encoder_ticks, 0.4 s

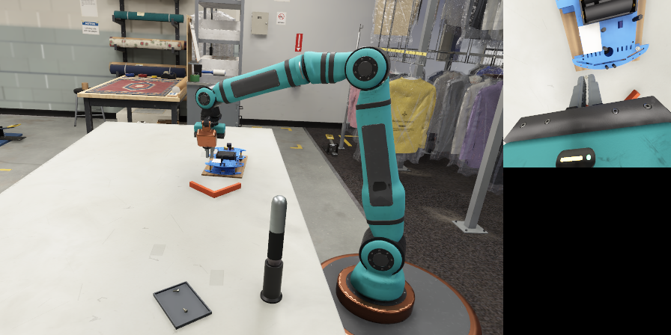R joints 32 9 101 -3 69 -111, 625 -366 87, -1 -5 -100, -98 18 0, 6. Base. Camera 689 991 534, -16 -93 -34, -99 15 5
2413,2149,3200,2016,2835,789,6,0,0,2048

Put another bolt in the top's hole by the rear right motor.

2426,2161,3204,1987,2803,788,0,0,0,2048
